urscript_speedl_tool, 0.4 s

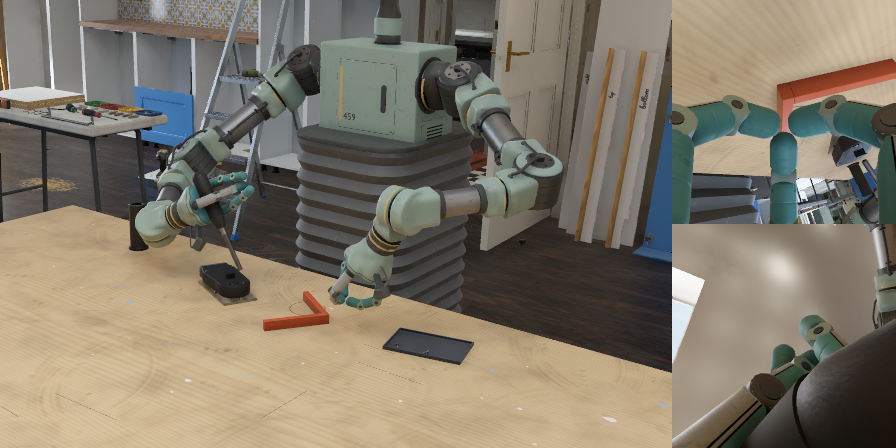R -185 452 1733, 79 -49 -37, 46 6 89, 24, tips 0 24 138, 14 13 156, -15 8 156. L 32 628 1568, -41 86 30, -66 -6 -75, 8, tips 0 12 133, 10 -6 132, -10 -6 133. Base. Camera 689, 1 29 96, 100 -3 0

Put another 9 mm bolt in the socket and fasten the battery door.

speedl(in_tool([0.000, 0.000, 0.001, 0.00, 0.00, 0.00]), a=5) # right
rq_move(207) # right
set_thumb([0.000, 0.001, 0.001]) # right
set_index([-0.001, -0.002, 0.001]) # right
set_middle([0.000, 0.000, 0.000]) # right
speedl(in_tool([0.115, 0.005, -0.056, -0.22, 0.24, -1.32]), a=5) # left
rq_move(241) # left
set_thumb([0.000, 0.000, 0.000]) # left
set_index([0.000, 0.000, 0.000]) # left
set_middle([0.000, 0.000, 0.000]) # left
set_base([0.000, 0.000, 0.000])
